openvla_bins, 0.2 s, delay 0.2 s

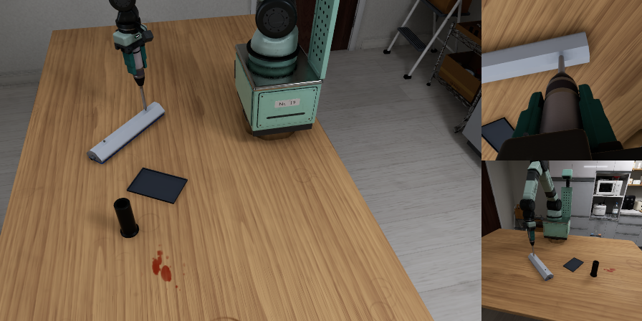R -322 -292 1228, -1 72 69, 54 -58 61, 36. Camera 859, 2 -72 -70

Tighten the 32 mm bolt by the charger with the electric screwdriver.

128 129 130 128 128 128 69
